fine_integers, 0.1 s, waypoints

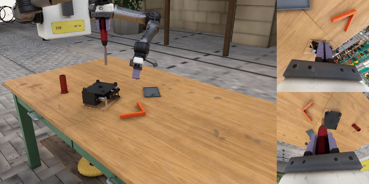R 579 -7 1195, -1 0 -100, -65 -76 1, 30. L 512 209 890, 26 -44 -86, 70 -52 49, 3. Base. Camera 1633 -539 1363, -76 52 -39, 57 82 -2
57946,-722,119503,29432,-10951,-181,3012,51162,20935,88988,23564,11059,729,283,0,0,0

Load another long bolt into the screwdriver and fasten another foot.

58848,-178,118704,29265,-11326,-23,40,51820,17849,90330,24086,6599,2732,0,32,-18,-2
